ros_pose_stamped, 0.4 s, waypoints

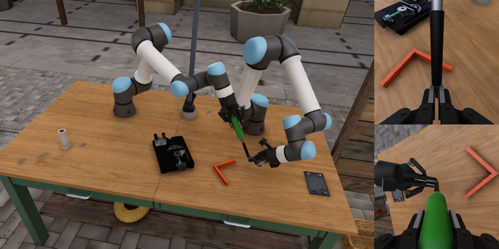R 416 293 276, 22 45 -86, -18 -85 -49, 33. L 469 399 115, -33 -70 -63, -90 43 0, 4. Camera 1505 226 1048, -79 -12 -60, -18 98 3
right_pose: {position: {x: 0.4164, y: 0.2933, z: 0.2761}, orientation: {x: -0.959, y: 0.114, z: -0.084, w: 0.247}}
right_gripper: {position: 0.0332}
left_pose: {position: {x: 0.4687, y: 0.3993, z: 0.1149}, orientation: {x: 0.484, y: -0.762, z: 0.229, w: 0.365}}
left_gripper: {position: 0.0039}

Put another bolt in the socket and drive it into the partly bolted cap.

right_pose: {position: {x: 0.4167, y: 0.2941, z: 0.2738}, orientation: {x: -0.958, y: 0.114, z: -0.084, w: 0.249}}
right_gripper: {position: 0.0236}
left_pose: {position: {x: 0.4684, y: 0.3980, z: 0.1158}, orientation: {x: 0.483, y: -0.761, z: 0.233, w: 0.365}}
left_gripper: {position: 0.0170}
